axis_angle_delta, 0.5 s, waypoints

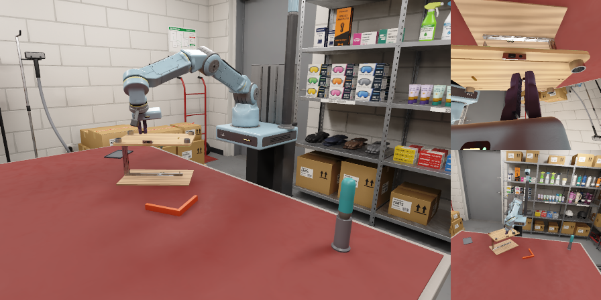R 700 53 230, -20 -28 -94, 89 -45 -5, 7. Base. Camera 1221 1089 450, -66 -71 -26, -73 68 1

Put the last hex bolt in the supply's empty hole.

position: -0.2 0.5 0.5; rotation: -0.04 0.39 0.92 36.5; gripper: 0.8
